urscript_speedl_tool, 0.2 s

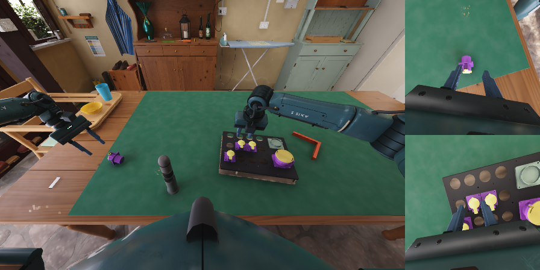R 181 405 425, 3 96 27, 99 1 -16, 37. L -431 412 356, 46 88 -11, -48 14 -87, 48. Base. Head 0 44. Camera 533, 0 70 72, 100 0 0

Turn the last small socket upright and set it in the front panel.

speedl(in_tool([0.000, 0.000, 0.000, 0.00, 0.00, 0.00]), a=5) # right
rq_move(169) # right
speedl(in_tool([-0.109, -0.019, 0.055, 0.09, 0.30, -0.72]), a=5) # left
rq_move(144) # left
set_base([0.000, 0.000, 0.00])
set_head([0.00, 0.00])
